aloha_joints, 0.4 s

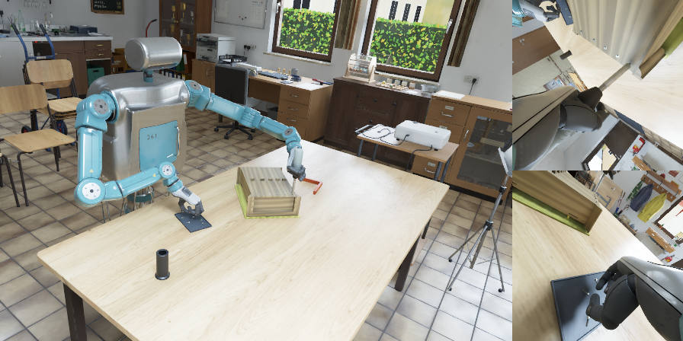R joints 35 29 -72 122 6 -77 62, 361 -27 20, -4 10 -99, 94 33 0, 3, tips 18 34 107, 18 60 108, 7 43 74. L joints 64 50 -56 72 115 -38 -148, 692 296 212, 95 -10 -29, 19 93 31, 0, tips 37 -65 102, 19 -34 72, 5 -34 71. Torso joints 291. Base. Camera 1308 -998 841, -51 76 -40, 80 59 10
[1.120, 0.869, -0.973, 1.255, 2.000, -0.657, -2.583, 0.00, 0.037, -0.065, 0.102, 0.019, -0.034, 0.072, 0.005, -0.034, 0.071, 0.603, 0.506, -1.259, 2.126, 0.097, -1.339, 1.076, 0.03, 0.018, 0.034, 0.107, 0.018, 0.060, 0.108, 0.007, 0.043, 0.074, 0.291, 0.000, 0.000, 0.000]

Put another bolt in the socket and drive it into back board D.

[1.090, 0.861, -0.942, 1.234, 2.033, -0.666, -2.638, 0.00, 0.034, -0.069, 0.100, 0.022, -0.043, 0.054, 0.006, -0.043, 0.055, 0.604, 0.505, -1.259, 2.125, 0.098, -1.339, 1.075, 0.03, 0.018, 0.034, 0.107, 0.018, 0.059, 0.108, 0.007, 0.043, 0.074, 0.291, 0.000, 0.000, 0.000]
